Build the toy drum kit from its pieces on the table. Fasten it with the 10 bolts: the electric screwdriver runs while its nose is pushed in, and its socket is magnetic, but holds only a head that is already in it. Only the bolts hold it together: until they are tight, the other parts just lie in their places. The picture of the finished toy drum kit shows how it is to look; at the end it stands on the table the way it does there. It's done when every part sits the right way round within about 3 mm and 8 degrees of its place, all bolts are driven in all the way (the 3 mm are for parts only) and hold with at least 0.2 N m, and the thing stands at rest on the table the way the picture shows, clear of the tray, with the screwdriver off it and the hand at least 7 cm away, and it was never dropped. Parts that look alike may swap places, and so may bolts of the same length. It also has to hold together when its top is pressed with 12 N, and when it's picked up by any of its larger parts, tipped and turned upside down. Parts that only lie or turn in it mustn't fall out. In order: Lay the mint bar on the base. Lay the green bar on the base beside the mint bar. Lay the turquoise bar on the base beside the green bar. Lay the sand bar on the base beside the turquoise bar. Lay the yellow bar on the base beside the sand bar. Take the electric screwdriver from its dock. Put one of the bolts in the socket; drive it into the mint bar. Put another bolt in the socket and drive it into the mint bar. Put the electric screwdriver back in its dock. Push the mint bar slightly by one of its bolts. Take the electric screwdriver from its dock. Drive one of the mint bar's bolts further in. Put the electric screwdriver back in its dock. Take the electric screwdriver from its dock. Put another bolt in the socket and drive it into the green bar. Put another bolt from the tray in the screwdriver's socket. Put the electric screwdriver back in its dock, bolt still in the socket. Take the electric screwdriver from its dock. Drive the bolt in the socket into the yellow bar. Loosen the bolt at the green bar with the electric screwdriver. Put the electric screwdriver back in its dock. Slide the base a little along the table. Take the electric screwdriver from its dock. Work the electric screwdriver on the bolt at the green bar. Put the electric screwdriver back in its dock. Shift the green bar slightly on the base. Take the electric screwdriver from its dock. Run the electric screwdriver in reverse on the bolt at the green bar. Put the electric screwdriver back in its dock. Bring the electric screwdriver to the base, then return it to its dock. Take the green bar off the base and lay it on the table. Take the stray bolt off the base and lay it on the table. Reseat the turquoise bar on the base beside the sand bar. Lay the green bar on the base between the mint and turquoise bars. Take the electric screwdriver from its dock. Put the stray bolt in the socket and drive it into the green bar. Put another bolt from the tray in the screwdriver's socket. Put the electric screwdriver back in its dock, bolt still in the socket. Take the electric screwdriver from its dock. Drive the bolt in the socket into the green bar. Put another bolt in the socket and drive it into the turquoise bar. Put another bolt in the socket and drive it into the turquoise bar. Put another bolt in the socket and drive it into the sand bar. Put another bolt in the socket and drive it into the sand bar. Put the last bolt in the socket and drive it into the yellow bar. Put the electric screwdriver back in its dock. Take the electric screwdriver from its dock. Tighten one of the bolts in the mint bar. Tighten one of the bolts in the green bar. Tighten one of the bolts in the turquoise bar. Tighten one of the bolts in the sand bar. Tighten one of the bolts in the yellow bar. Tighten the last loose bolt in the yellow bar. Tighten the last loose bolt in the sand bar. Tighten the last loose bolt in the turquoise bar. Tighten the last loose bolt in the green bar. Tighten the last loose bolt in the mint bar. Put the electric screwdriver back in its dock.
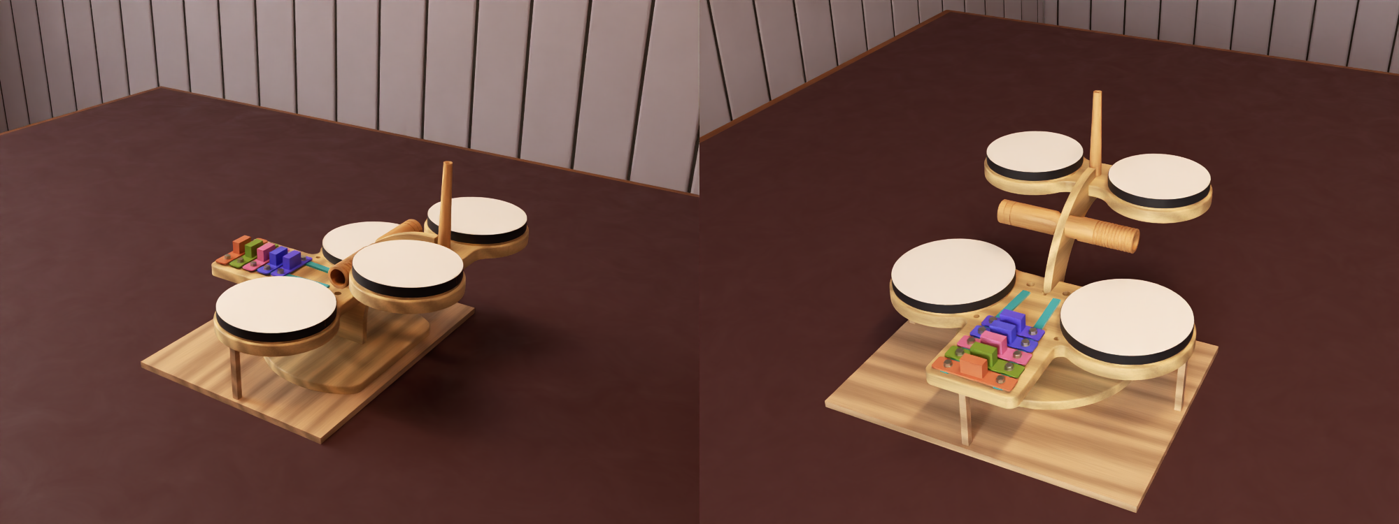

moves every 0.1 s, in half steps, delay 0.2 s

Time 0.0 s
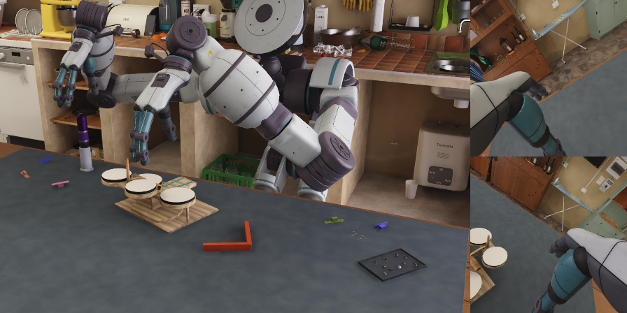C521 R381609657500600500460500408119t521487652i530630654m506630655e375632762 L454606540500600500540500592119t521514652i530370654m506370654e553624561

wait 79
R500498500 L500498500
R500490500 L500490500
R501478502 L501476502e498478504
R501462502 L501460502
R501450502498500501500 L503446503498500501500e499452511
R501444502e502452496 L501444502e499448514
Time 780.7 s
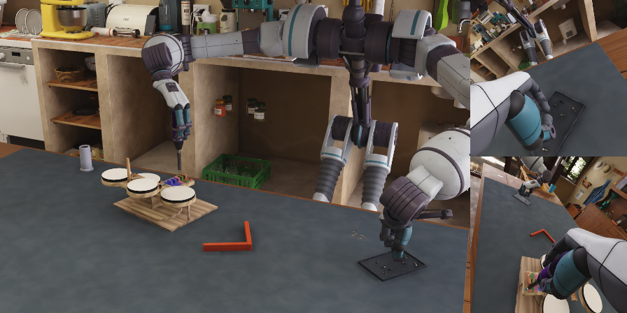C521 R454640662500600497533497406024t521536653i533579654m509581654e445594800 L602688558504600503496503400000t524455633i527428636m509446593e672602599

R502496499498564501500
R502498499498566501500
R502498499498566501500
R501496497498564501500
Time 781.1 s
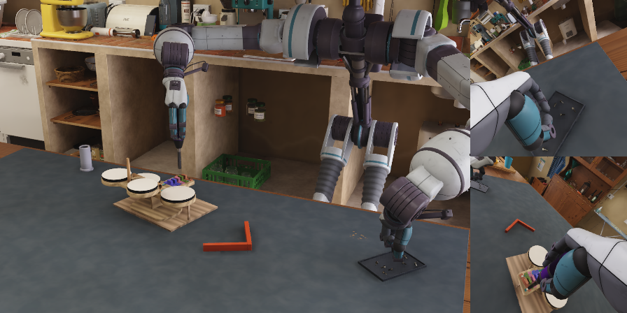C521 R455640662499600498487497401024t521536653i533579654m509581654e446590803 L602689558504600503496503400000t524455633i527428636m509446593e672602598

R500496496498566501500
R500496496501568502500e495578442
R501498497501566502500
R501496497502564503500
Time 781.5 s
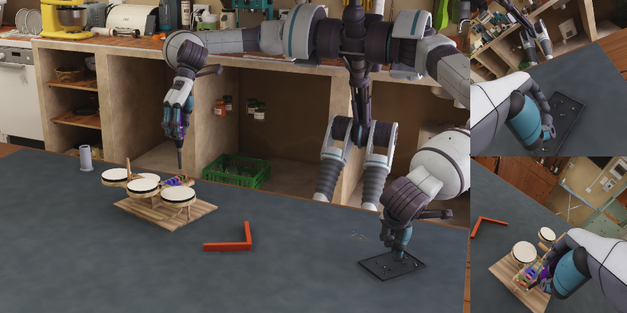C521 R455640661498600498439497421024t521536653i533579654m509581654e445601796 L602689558504600503496503400000t524455633i527428636m509446593e672601599

R503500498502562503500
R502498496501562502500
R501498497503548501500
R499498498504532502500
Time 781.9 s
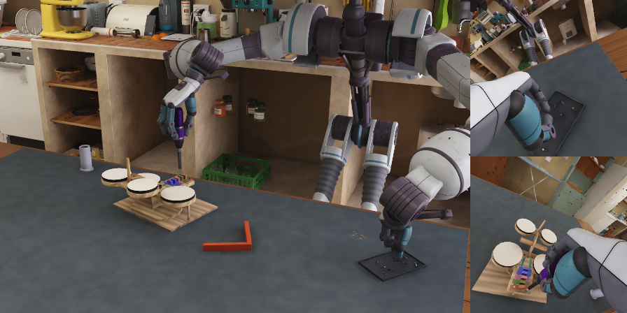C521 R455640661497600498413497451024t521536653i533579654m509581654e445617780 L602689558504600503496503400000t524455633i527428636m509446593e671601599

R500496500504516502500
hold
R500498500501502502500
hold
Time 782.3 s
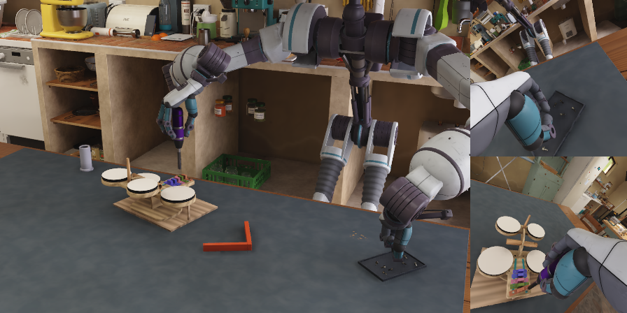C521 R455640661497600500405497470024t521536653i533579654m509581654e446621773 L602689558504600503496503400000t524455633i527428636m509446593e671601599

hold
hold
hold
hold
hold
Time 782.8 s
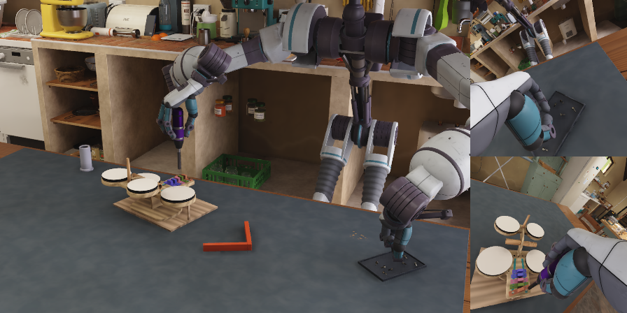C521 R454640661496600500405496470024t521536653i533579654m509581654e446622772 L602689558504600503496503400000t524455633i527428636m509446593e671601599

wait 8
Rt502521494
R501500502
R501502502
R500508500t501521494
R500514500
R500516500
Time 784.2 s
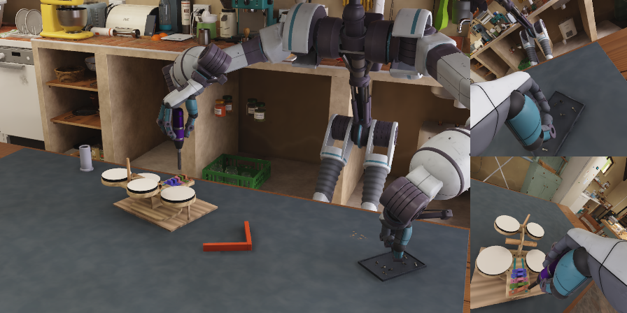C521 R455640661496600500405496470024t522536653i533579654m509581654e446622773 L602689558504600503496503400000t524455633i527428636m509446593e671601599

R500512500
R502508499
R503504501
R501502502
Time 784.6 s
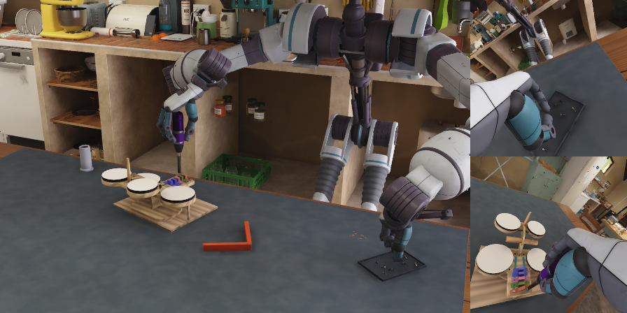C521 R454644661496600500405496470024t522536653i533579654m509581654e446623774 L602689558504600503496503400000t524455633i527428636m509446593e671601599

hold
hold
hold
hold
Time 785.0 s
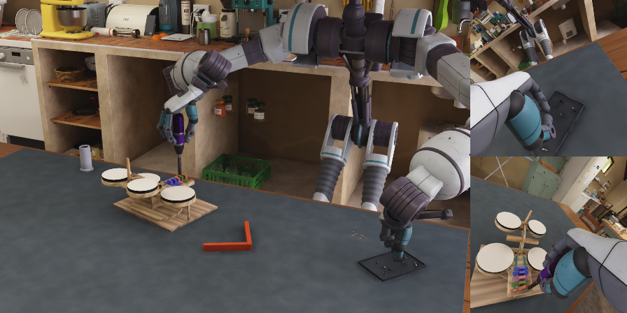C521 R455645661496600500405496470024t522536653i533579654m509581654e447623774 L602689558504600503496503400000t524455633i527428636m509446593e671601599

hold
hold
hold
hold
hold
Rt500521494
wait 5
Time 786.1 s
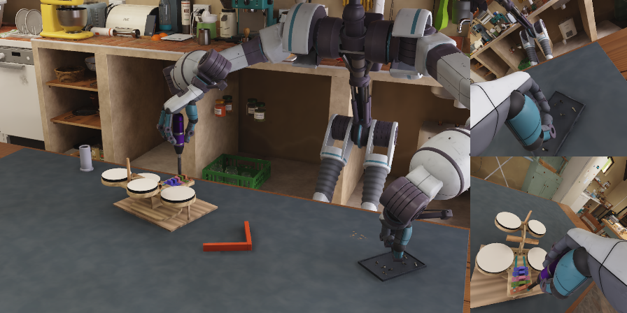C521 R455645661496600500405496470024t521536653i533579654m509581654e447623774 L602689558504600503496503400000t524455633i527428636m509446593e671601599

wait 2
R500498500
R500500500
hold
R500500500m500488496
R500502500
hold
R500500500
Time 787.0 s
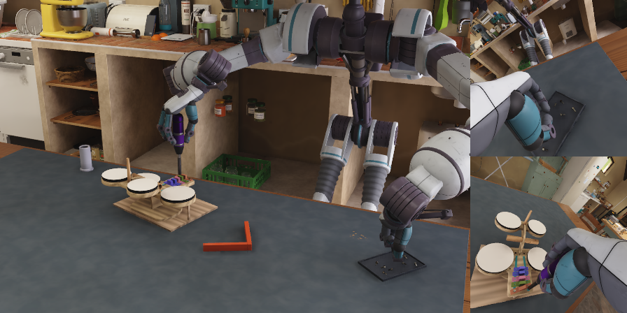C521 R454645661496600500405496470024t521536653i533579654m509582654e447623774 L602689558504600503496503400000t524455633i527428636m509446593e671601599

R500500500500492500500t501520494
R501500502500478500500
R501500502500466500500
R502500503500462500500
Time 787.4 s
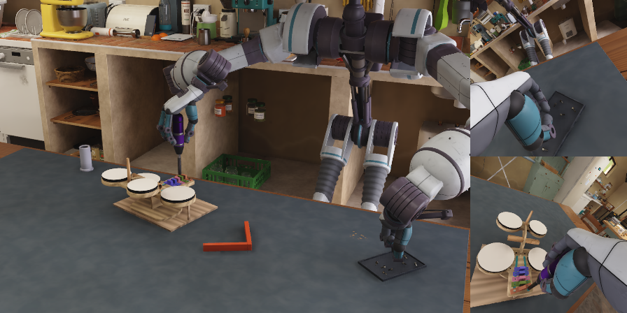C521 R454645661496600500407496464024t521536653i533579654m509582654e446621777 L602689558504600503496503400000t524455633i527428636m509446593e671601599

R500500504500462500500
R499500503499462498500
R498498501499462498500
R498500501497462499500
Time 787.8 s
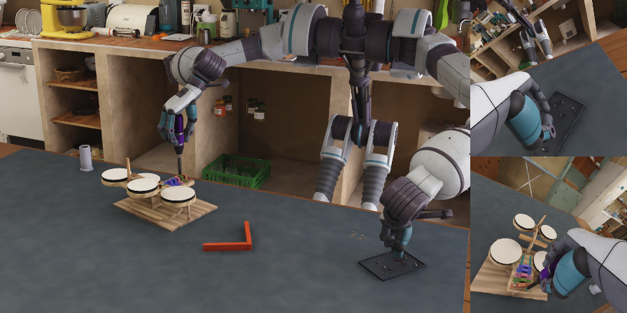C521 R455645661496600500420496440024t521536653i533579654m509582654e445613787 L602689558504600503496503400000t524455633i527428636m509446593e671601599

R500500500497462499500
R501498502499464498500
R503496501499464498500
R501498502499462498500i499493498
